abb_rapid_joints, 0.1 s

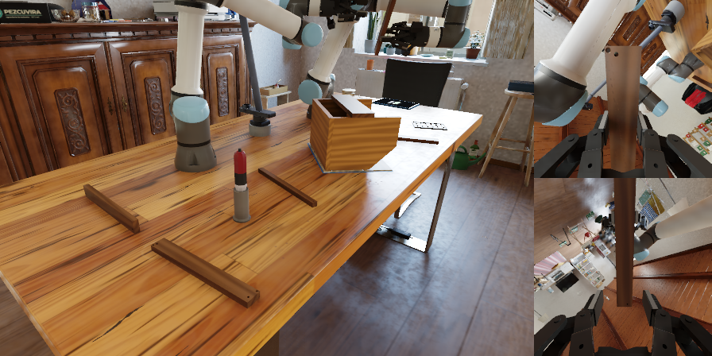R joints 60 9 105 200 117 -139, 360 149 514, 83 55 -5, -40 67 63, 55. L joints -13 22 75 4 69 39, 415 275 422, -84 -55 3, 40 -66 -63, 36. Camera 989 -1129 489, -58 69 -43, 76 64 1
T_ROB_R: MoveAbsJ [60.0,8.5,105.0,199.9,116.8,-139.1], vmax, fine, tool0;
T_ROB_R: g_MoveTo 55.0;
T_ROB_L: MoveAbsJ [-12.6,21.6,75.0,4.3,69.4,38.6], vmax, fine, tool0;
T_ROB_L: g_MoveTo 35.9;

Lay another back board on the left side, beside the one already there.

T_ROB_R: MoveAbsJ [60.0,8.8,105.0,200.7,116.8,-139.3], vmax, fine, tool0;
T_ROB_L: MoveAbsJ [-12.4,21.9,74.7,3.7,69.1,38.5], vmax, fine, tool0;
T_ROB_L: g_MoveTo 26.4;
